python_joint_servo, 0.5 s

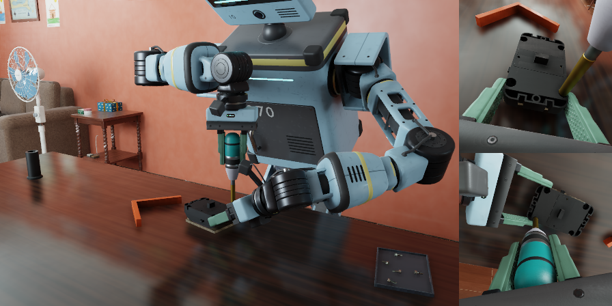R joints 124 0 -88 84 -85 92 59, 462 79 161, -2 -1 -100, 43 -90 0, 35. L joints 84 43 -72 91 -58 55 -77, 493 83 32, -14 -85 -50, -99 16 0, 75. Torso joints 363. Base. Camera 1237 604 414, -80 -55 -25, -57 82 -1
right.servo_j([2.166, 0.000, -1.544, 1.464, -1.489, 1.610, 1.021])
right.gripper.move(0.035)
left.servo_j([1.474, 0.749, -1.257, 1.589, -1.005, 0.966, -1.344])
left.gripper.move(0.075)
torso.move(0.363)
base.move(0.000, 0.000, 0.000)

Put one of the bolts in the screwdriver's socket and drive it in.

right.servo_j([2.127, 0.000, -1.529, 1.465, -1.526, 1.621, 1.022])
right.gripper.move(0.000)
left.servo_j([1.469, 0.746, -1.258, 1.582, -1.004, 0.967, -1.351])
left.gripper.move(0.065)
torso.move(0.365)
